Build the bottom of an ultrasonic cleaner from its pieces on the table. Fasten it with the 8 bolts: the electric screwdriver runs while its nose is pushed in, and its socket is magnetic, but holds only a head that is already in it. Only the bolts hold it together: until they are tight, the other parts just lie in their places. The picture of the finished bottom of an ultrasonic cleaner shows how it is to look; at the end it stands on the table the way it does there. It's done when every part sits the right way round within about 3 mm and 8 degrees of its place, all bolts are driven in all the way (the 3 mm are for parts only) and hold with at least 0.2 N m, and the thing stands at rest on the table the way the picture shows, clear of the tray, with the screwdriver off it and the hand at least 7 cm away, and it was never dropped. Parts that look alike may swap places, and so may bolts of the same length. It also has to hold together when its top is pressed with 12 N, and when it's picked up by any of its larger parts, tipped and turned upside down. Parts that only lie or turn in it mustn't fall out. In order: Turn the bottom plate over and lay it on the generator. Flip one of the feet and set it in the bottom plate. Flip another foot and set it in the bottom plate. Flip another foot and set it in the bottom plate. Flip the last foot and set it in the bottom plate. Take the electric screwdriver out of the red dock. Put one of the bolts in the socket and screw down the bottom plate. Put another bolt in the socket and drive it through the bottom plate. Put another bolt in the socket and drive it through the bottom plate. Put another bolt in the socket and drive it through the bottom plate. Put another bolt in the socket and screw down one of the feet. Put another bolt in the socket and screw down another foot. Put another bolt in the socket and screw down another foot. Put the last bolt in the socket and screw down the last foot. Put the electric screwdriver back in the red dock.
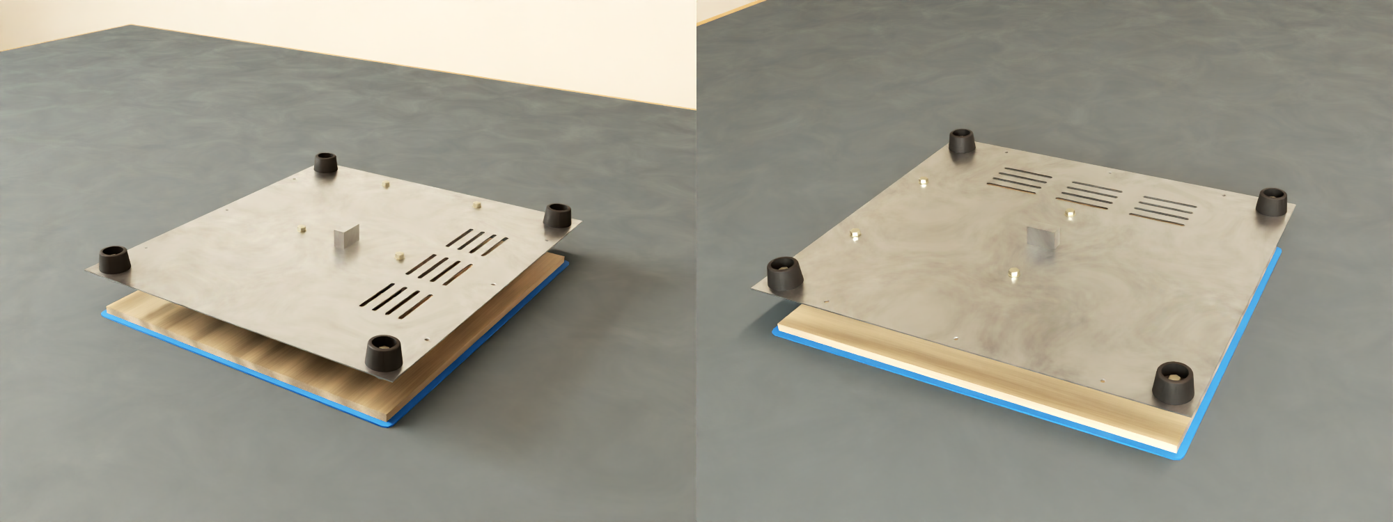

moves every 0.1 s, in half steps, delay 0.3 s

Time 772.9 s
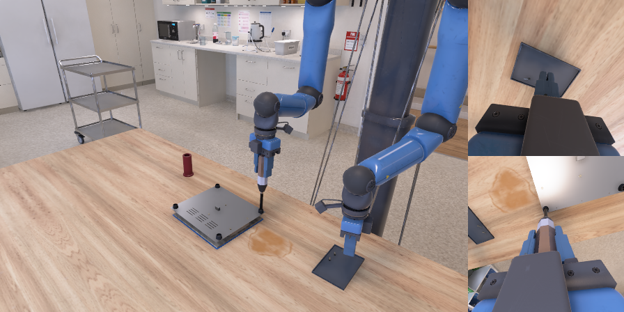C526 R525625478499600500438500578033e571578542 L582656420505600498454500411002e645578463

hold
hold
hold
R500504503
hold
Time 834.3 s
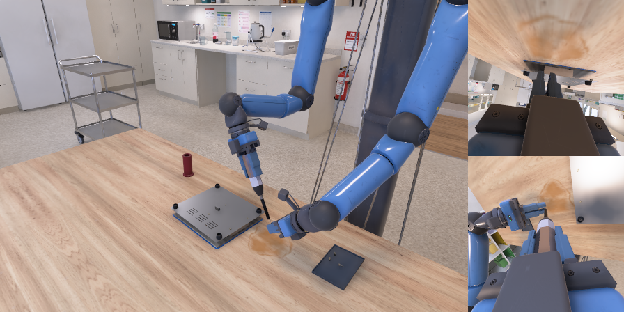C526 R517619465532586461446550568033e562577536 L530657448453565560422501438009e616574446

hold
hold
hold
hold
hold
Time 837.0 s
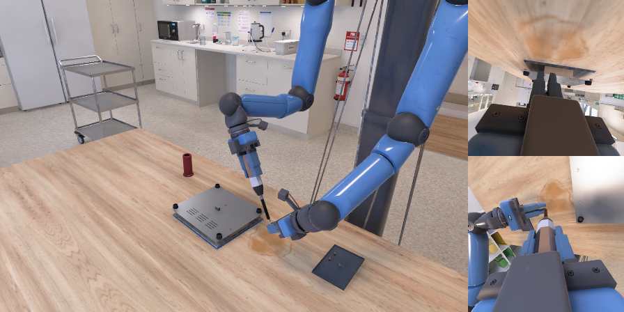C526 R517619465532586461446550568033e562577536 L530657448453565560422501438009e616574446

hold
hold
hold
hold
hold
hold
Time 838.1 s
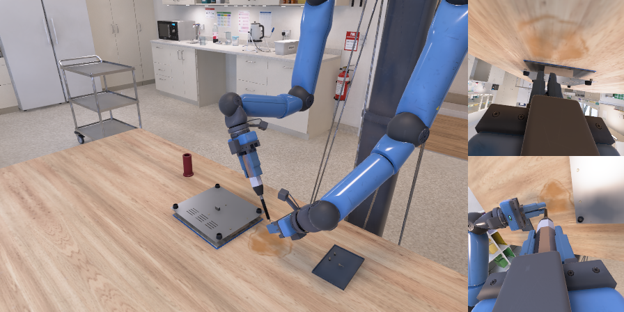C526 R517619465532586461446550568033e562577536 L530657448453565560422501438009e616574446

hold
hold
hold
hold
hold
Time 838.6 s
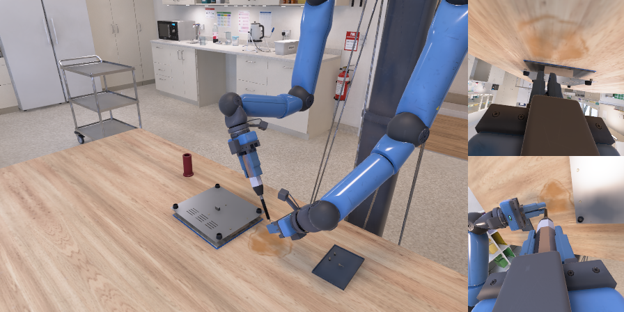C526 R517619465532586461446550568033e562577536 L530657448453565560422501438009e616574446

hold
hold
hold
hold
hold
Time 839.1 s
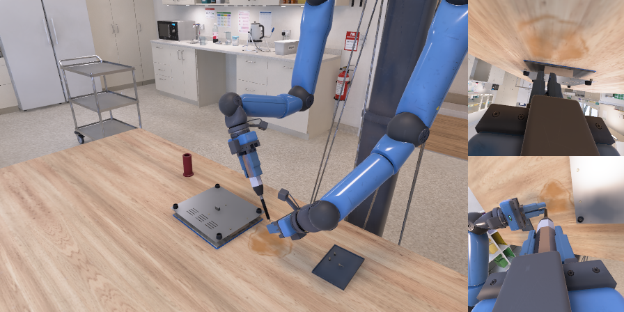C526 R517619465532586461446550568033e562577536 L530657448453565560422501438009e616574446

hold
hold
hold
hold
R499498498
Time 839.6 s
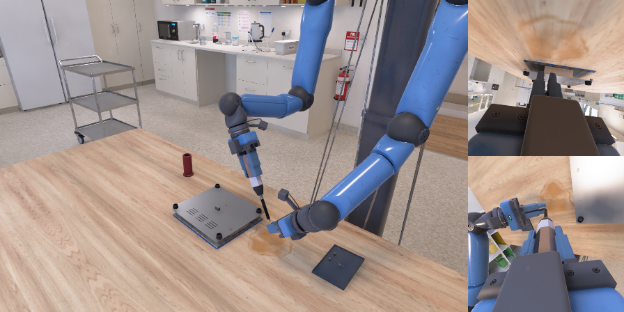C526 R517619465532586461446550568033e562577536 L530657448453565560422501438009e616574446

R497498497
R497498497
R499500498
R502502499
R502502499
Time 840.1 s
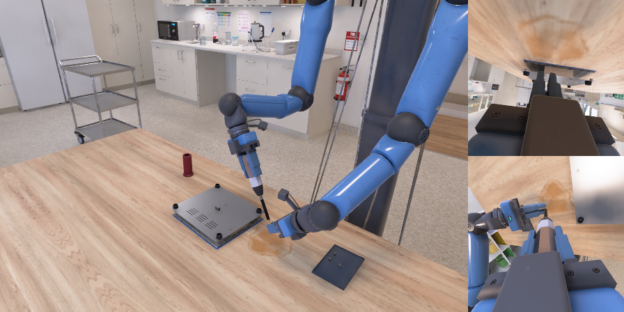C526 R517620465532586461446550568033e562577536 L530657448453565560422501438009e616574446

R503504497
R502502496
R503502497
R502502499
R502502499
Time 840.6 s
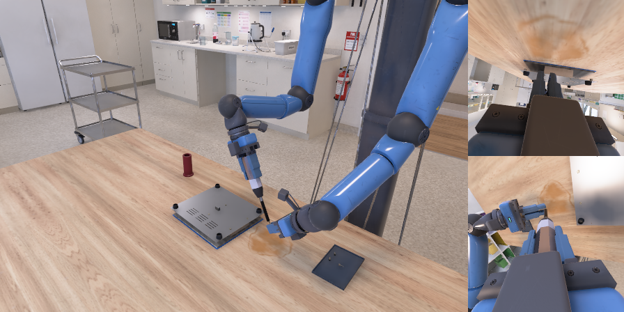C526 R517621464532586461446550568033e562577535 L530657448453565560422501438009e616574446

R502500499
hold
hold
hold
hold
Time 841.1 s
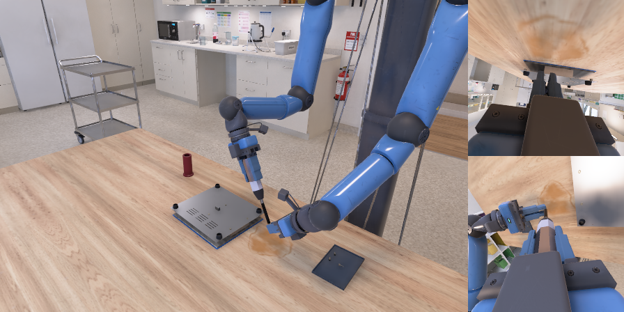C526 R517622463532586461446550568033e562577535 L530657448453565560422501438009e616574446

hold
hold
hold
hold
hold
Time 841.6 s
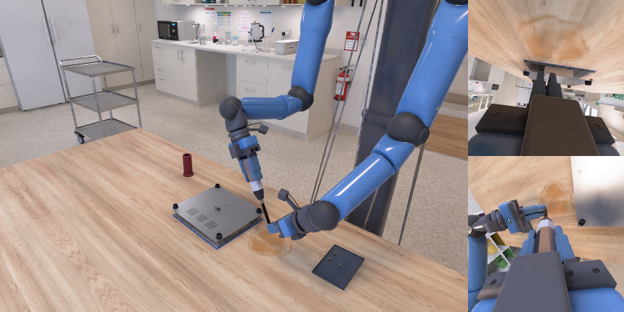C526 R517622463532586461446550568033e562577535 L530657448453565560422501438009e616574446

hold
hold
hold
hold
hold
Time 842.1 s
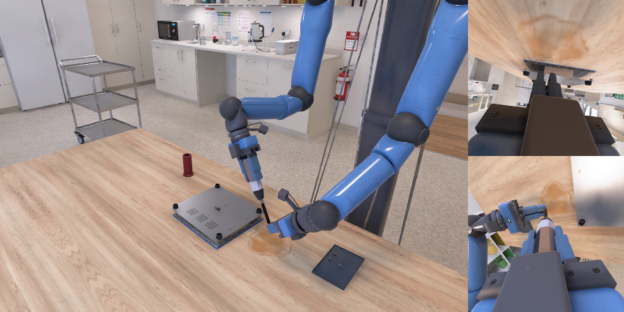C526 R517622463532586461446550568033e562577535 L530657448453565560422501438009e616574446

hold
hold
hold
hold
hold
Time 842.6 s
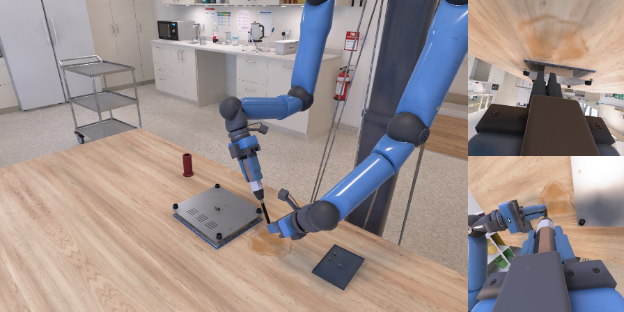C526 R517622463532586461446550568033e562577535 L530657448453565560422501438009e616574446

hold
hold
hold
hold
hold
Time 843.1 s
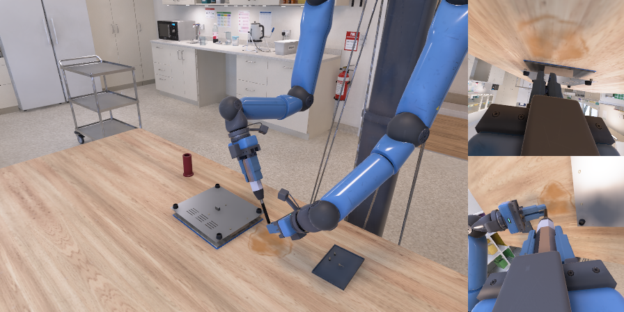C526 R517622463532586461446550568033e562577535 L530657448453565560422501438009e616574446

hold
hold
hold
hold
hold
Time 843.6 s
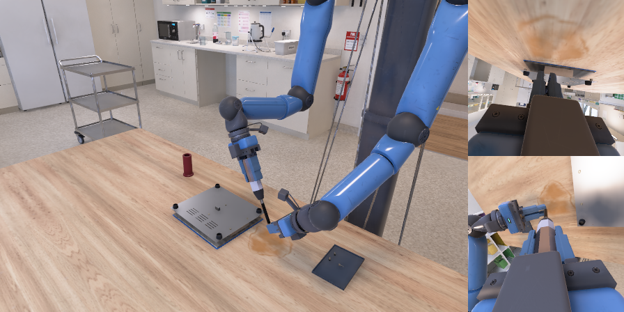C526 R517622463532586461446550568033e562577535 L530657448453565560422501438009e616574446

hold
hold
hold
hold
hold
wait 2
